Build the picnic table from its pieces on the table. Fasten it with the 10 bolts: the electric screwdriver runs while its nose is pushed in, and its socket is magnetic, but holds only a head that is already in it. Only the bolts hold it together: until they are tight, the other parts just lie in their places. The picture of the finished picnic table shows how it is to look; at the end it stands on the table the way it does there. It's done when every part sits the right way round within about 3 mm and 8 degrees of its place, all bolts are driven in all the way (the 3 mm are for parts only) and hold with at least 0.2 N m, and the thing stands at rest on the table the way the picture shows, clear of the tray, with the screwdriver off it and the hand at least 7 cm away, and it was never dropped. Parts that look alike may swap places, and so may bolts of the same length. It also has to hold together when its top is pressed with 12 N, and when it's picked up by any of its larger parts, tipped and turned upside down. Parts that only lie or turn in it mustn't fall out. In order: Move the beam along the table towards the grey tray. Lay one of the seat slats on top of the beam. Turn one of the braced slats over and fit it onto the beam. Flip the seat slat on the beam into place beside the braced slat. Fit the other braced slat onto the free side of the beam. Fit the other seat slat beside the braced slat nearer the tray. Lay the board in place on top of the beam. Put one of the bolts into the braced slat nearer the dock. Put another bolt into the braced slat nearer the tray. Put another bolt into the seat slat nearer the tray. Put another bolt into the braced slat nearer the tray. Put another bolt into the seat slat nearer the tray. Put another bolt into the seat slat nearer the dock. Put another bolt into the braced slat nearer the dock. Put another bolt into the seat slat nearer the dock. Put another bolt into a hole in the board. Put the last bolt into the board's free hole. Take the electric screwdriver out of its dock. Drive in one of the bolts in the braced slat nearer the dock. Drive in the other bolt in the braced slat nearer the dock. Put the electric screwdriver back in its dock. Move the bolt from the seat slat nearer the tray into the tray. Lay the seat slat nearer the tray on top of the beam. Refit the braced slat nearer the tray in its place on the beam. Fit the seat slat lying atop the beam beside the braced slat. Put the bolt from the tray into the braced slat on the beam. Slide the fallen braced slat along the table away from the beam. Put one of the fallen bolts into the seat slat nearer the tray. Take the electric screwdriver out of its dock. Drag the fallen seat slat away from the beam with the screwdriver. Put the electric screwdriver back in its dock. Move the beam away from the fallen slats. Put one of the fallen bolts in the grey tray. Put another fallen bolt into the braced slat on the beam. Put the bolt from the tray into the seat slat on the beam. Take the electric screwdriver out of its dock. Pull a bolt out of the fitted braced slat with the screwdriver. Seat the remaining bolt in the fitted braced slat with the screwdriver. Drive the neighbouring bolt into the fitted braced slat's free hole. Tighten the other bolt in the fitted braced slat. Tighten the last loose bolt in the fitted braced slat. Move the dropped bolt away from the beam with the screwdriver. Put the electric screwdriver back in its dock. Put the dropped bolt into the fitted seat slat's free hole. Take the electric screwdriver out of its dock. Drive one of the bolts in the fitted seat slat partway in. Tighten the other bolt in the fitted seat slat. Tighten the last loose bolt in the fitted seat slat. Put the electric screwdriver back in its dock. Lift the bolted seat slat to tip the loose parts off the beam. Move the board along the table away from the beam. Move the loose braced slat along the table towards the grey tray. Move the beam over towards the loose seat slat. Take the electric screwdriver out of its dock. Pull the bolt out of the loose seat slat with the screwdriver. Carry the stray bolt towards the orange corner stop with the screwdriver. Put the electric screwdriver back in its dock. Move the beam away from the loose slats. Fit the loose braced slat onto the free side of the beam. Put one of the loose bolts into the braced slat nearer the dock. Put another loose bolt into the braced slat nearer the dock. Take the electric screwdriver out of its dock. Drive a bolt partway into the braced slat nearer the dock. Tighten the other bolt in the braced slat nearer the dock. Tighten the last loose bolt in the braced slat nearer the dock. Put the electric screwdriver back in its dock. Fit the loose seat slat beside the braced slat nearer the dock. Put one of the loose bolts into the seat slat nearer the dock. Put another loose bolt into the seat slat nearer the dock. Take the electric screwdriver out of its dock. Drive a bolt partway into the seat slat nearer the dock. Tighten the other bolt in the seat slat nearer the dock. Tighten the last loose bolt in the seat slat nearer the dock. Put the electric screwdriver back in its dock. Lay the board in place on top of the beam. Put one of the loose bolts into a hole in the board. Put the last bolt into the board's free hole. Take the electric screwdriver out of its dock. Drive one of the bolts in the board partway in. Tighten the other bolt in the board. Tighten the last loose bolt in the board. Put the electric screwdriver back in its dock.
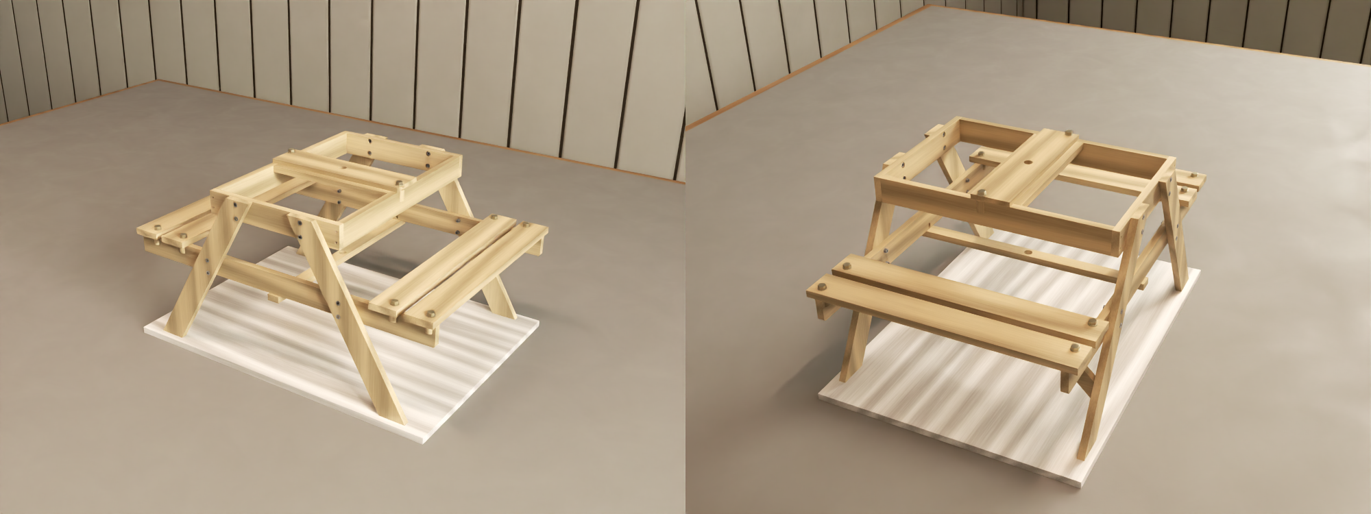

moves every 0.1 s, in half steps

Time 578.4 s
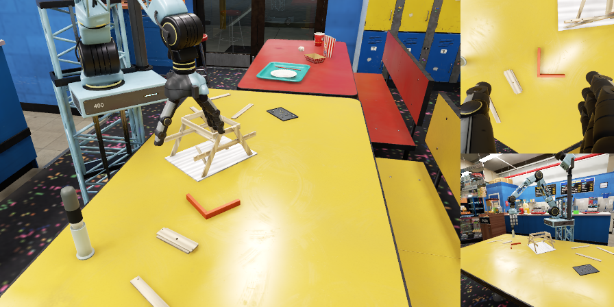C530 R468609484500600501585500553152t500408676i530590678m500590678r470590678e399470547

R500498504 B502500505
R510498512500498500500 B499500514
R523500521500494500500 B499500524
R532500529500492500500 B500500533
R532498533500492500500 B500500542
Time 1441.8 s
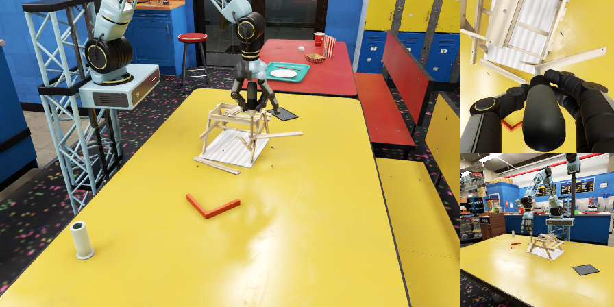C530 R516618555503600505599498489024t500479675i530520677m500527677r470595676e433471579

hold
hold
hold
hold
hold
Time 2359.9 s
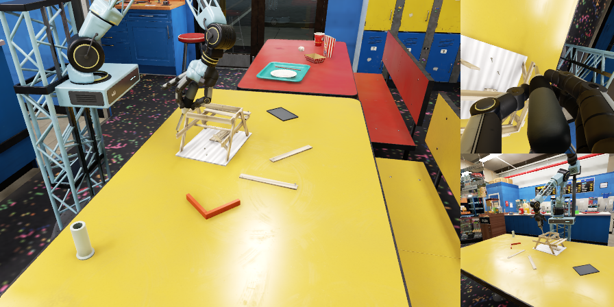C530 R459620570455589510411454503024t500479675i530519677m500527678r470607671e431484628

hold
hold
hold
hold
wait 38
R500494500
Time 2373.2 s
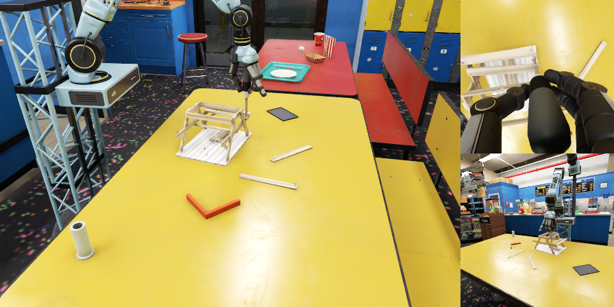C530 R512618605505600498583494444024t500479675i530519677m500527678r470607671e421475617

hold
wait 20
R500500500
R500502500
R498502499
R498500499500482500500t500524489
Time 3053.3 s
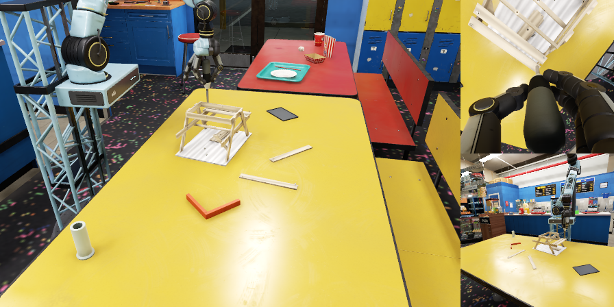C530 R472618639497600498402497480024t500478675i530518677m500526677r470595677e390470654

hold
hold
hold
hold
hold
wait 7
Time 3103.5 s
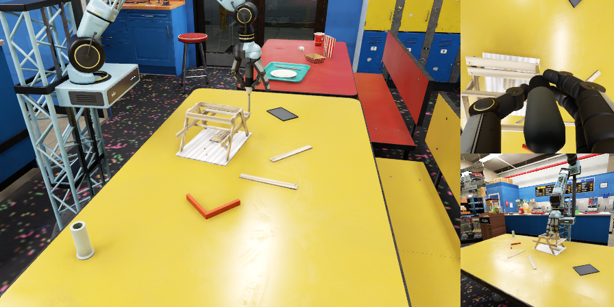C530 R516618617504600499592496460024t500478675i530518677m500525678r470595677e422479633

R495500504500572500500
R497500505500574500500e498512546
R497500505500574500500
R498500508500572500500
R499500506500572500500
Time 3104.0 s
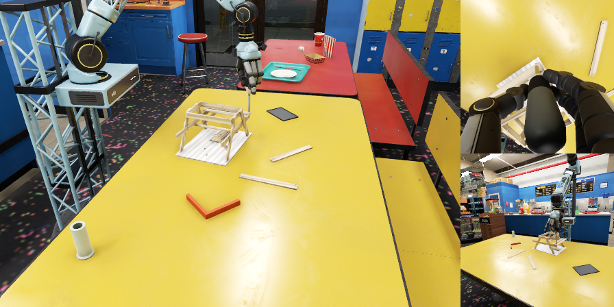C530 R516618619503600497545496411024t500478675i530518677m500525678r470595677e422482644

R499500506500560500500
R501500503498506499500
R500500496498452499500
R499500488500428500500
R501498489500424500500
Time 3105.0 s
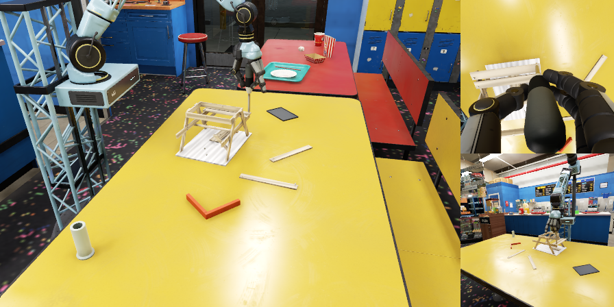C530 R516618618504600499584496446024t500478675i530518677m500525678r470595677e422480637

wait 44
Ri500482493
hold
hold
R500500500
hold
R497500501
hold
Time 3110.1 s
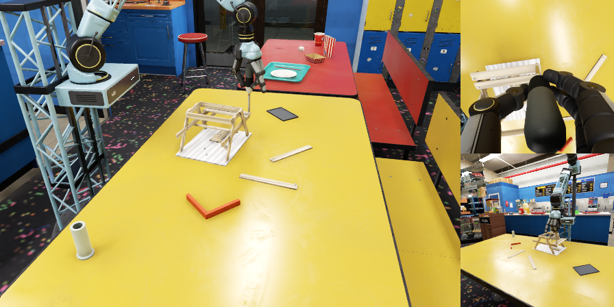C530 R516618618504600499583496445024t500478675i530518677m500525678r470595677e422480637

R498500499
R501500498
R502500496
hold
hold
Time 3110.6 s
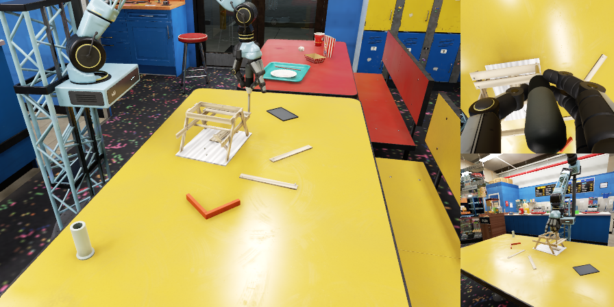C530 R516618617504600499583496445024t500478675i530518677m500525678r470595677e422480636

hold
R502500501
hold
R501500503
R499500502
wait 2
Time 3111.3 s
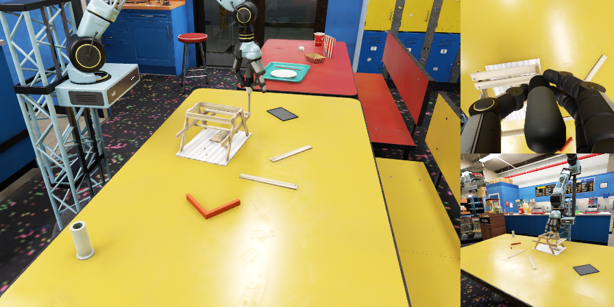C530 R516618618504600499583496445024t500478675i530518677m500525678r470595677e422480637

R499500497
hold
hold
hold
hold
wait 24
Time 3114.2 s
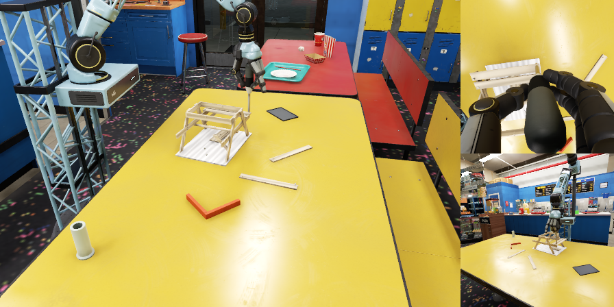C530 R516618618504600499583496445024t500478675i530518677m500525678r470595677e422480636

hold
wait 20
R500502500
R500506500
R500508500
R498510499
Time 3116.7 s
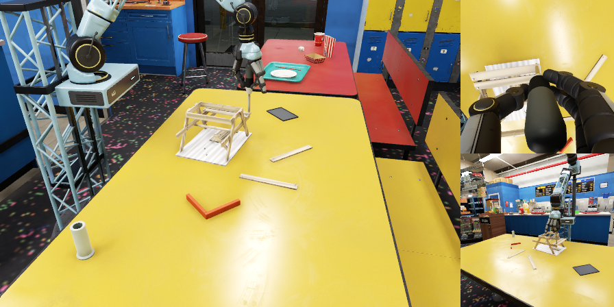C530 R516618618504600499583496445024t500478675i530518677m500525678r470595677e423480636

hold
hold
hold
hold
hold
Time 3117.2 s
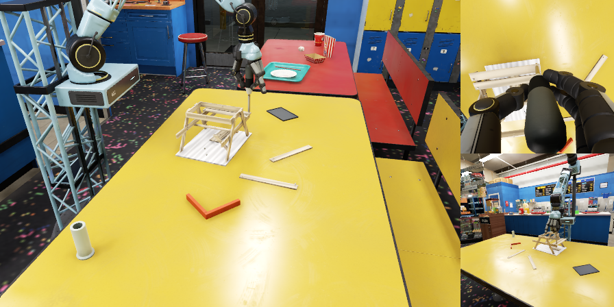C530 R516619617504600499583496445024t500478675i530518677m500525678r470595677e423480636

hold
hold
hold
R500502500
R500500500
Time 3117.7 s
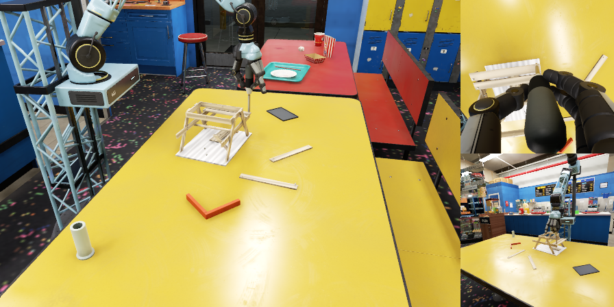C530 R516619618504600499583496445024t500478675i530518677m500525678r470595677e423480636

R500500500
hold
hold
hold
hold
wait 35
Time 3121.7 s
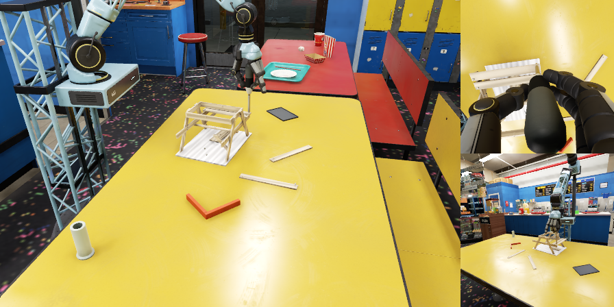C530 R516618618504600499583496445024t500478675i530518677m500525678r470595677e422480636

Ri500481492
hold
hold
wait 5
R500504500
R500508500
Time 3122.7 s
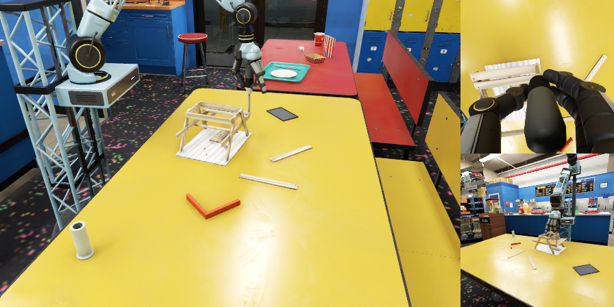C530 R516618618504600499583496445024t500478675i530518677m500525678r470595677e423480636

R498510499
R498510499
hold
R500508500
hold
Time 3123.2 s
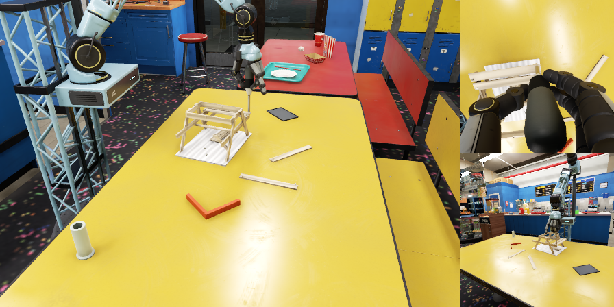C530 R516619617504600499583496445024t500478675i530518677m500525677r470595677e423480636

hold
hold
hold
hold
hold
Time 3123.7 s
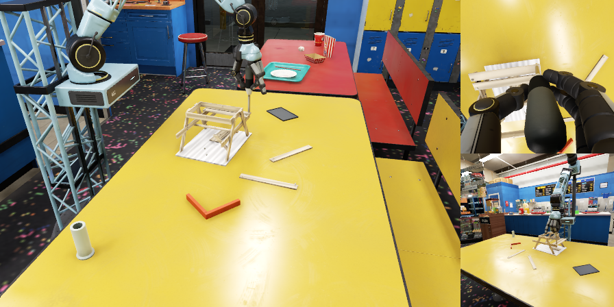C530 R516619617504600499583496445024t500478675i530518677m500525677r470595677e423480636

hold
hold
hold
hold
R500502500
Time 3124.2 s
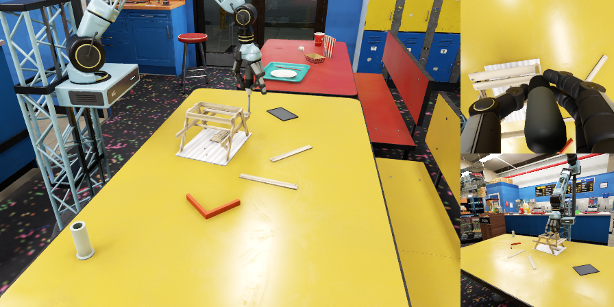C530 R516619617504600499583496445024t500478675i530518677m500525678r470595677e423480636

R498498499
R498498499
hold
hold
hold
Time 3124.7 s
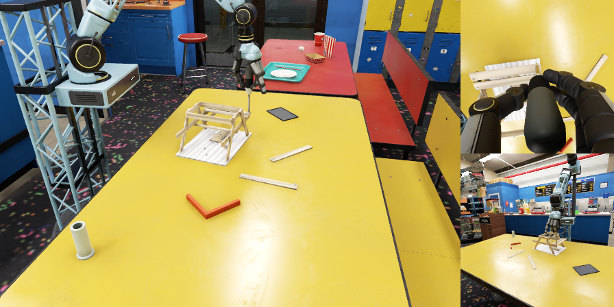C530 R516619617504600499583496445024t500478675i530518677m500525678r470595677e423480636

hold
hold
Ri500482493
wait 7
R500502500
R500504500
R500506500
hold
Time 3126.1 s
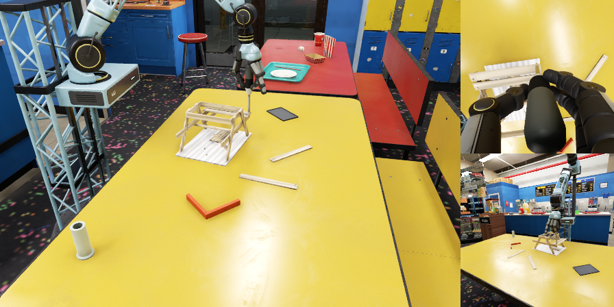C530 R516619617504600499583496445024t500478675i530518677m500525678r470595677e423480636

hold
R500504500
R500506500
hold
hold
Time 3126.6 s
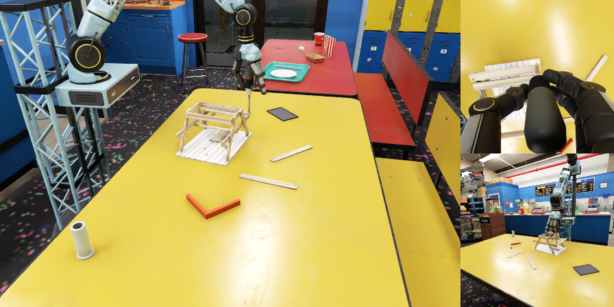C530 R516619617504600499583496445024t500478675i530518677m500525678r470595677e423480636

hold
R500506500
hold
hold
hold
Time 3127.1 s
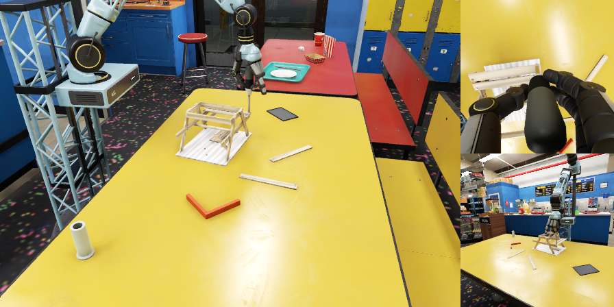C530 R516620618504600499583496445024t500478675i530518677m500525678r470595677e423480636

R498506499
hold
hold
hold
R500506500
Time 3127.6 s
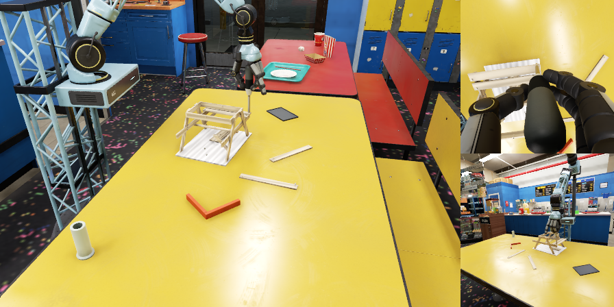C530 R516620617504600499584496445024t500478675i530518677m500525678r470595677e423480636

hold
hold
hold
hold
hold
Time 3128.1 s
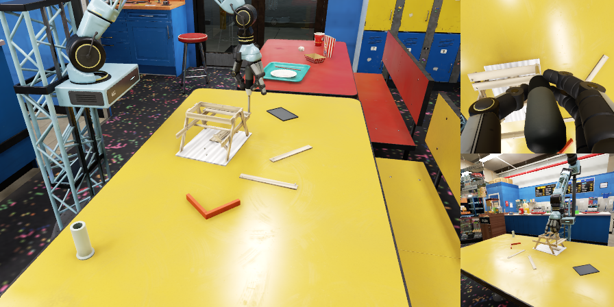C530 R516620617504600499583496445024t500478675i530518677m500525678r470595677e423480636

hold
hold
hold
hold
Re506490442
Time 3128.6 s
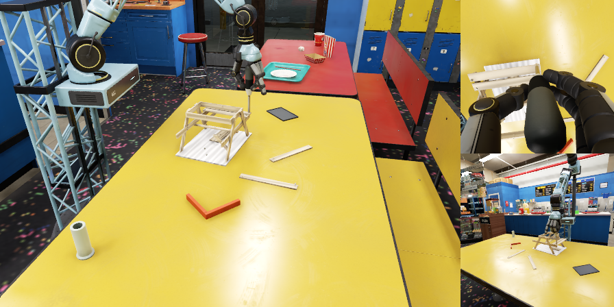C530 R516620617504600499583496445024t500478675i530518677m500525678r470595677e423480636

hold
hold
hold
hold
hold
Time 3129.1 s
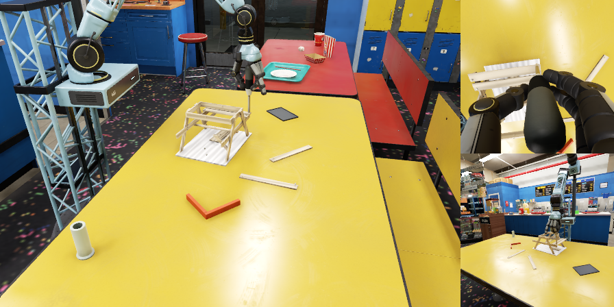C530 R516620618504600499583496445024t500478675i530518677m500525677r470595677e423479629

hold
hold
R500506500
hold
hold
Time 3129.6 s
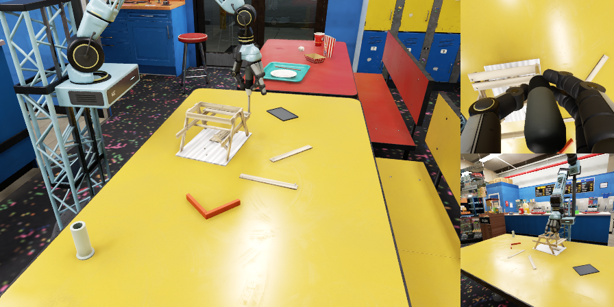C530 R516620617504600499583496445024t500478675i530518677m500525677r470595677e424479629

hold
hold
hold
hold
hold
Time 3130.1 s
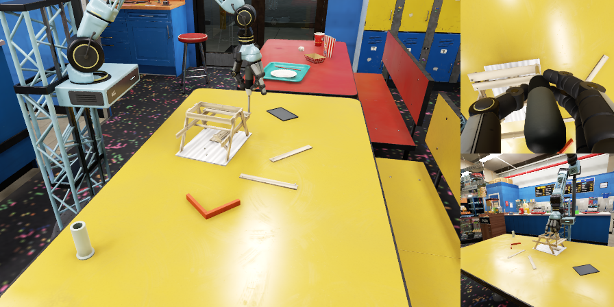C530 R516620617504600499583496445024t500478675i530518677m500525677r470595677e424479629

hold
hold
hold
hold
R498504499
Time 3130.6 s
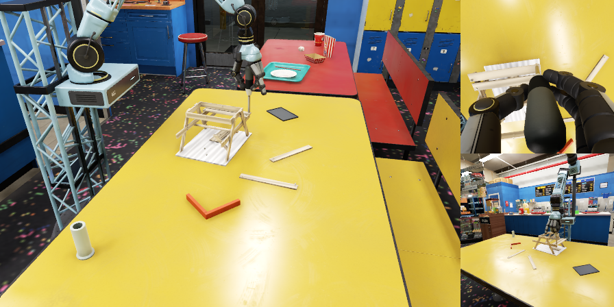C530 R516620617504600499583496445024t500478675i530518677m500525677r470595677e424479629

R498500499
R493500492506500497500
R486504479517500489500
R477510467526500485500e480478432
R475512462531500480500e482482432
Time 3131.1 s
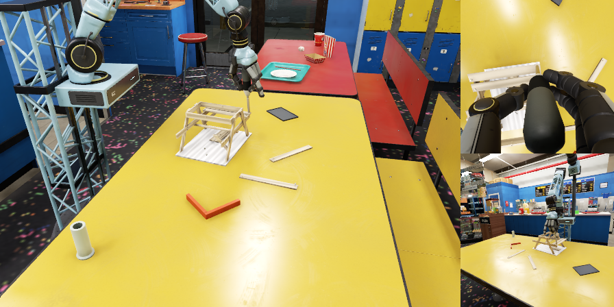C530 R514620614511599510583496445024t500478675i530518677m500525677r470595677e420475620

R476516464531500480500e488488437
R479518464530500482500e495494441
R482514470524500485500
R492504485
R500492500
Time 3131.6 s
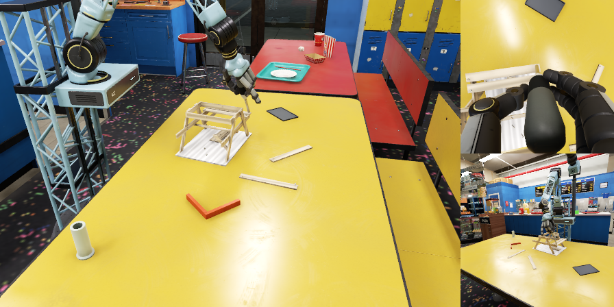C530 R509622607525592531583496444024t500478675i530518677m500525678r470595677e418473607

R504484509496500503500
R503480506494500503500
R502484505
R502494501
hold
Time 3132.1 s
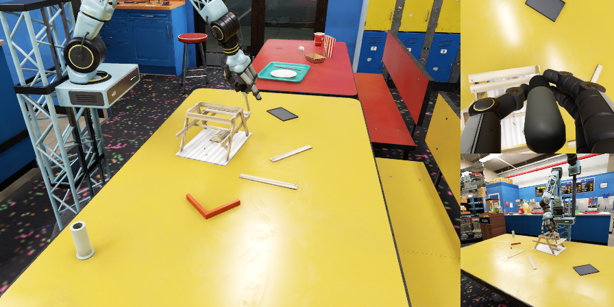C530 R510620608523593528583496444024t500478675i530518678m500525678r470595677e416472610

hold
hold
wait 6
R494494503499500502500
R486490509496500503500
R474484520494500503500
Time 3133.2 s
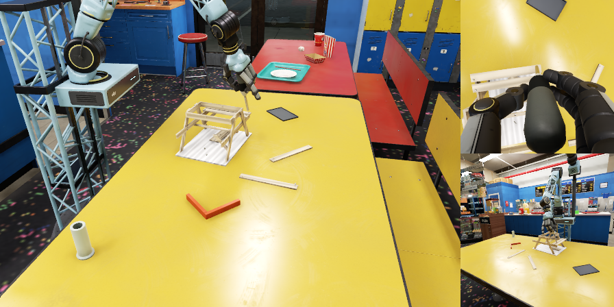C530 R509619609522594527583496444024t500478675i530518678m500525678r470595677e415472611

R458482527490500506500
R443482540486500509500
R431484549485500510500
R426486553484498509500
R425488551483498511500
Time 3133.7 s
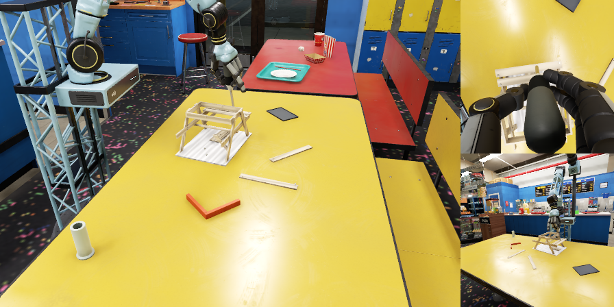C530 R493615619516597516583496445024t500478675i530518678m500525678r470595677e401466619

R426488549483498511500
R426490549483498511500
R429492544484500512500
R438496539487500511500
R455504528489498508500
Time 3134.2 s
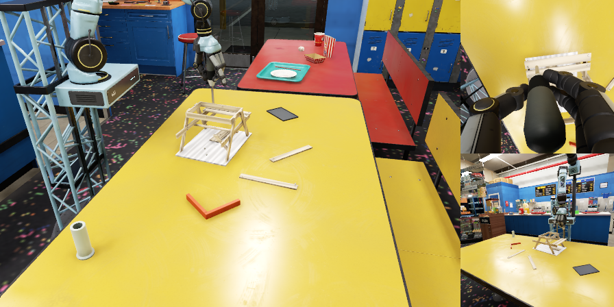C530 R474614631506600502584496446024t500478675i530518678m500525678r470595677e389462625

R469512520493498505500
R484512512
R495508504
R499504502
hold
